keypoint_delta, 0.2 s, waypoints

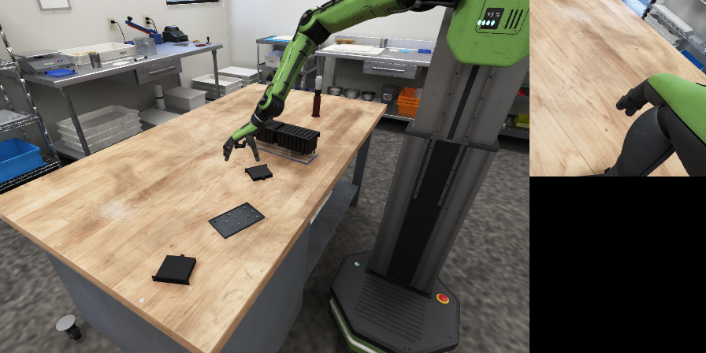R -86 527 955, -2 100 -9, -100 -1 8, 96, tips 15 -10 124, 24 104 125, 7 105 125, -10 40 66. Base. Camera 606, 0 54 84, 100 0 0

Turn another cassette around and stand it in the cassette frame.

R498501500501500500501501500t500500500i500500501m500500500r500500500 B500500500
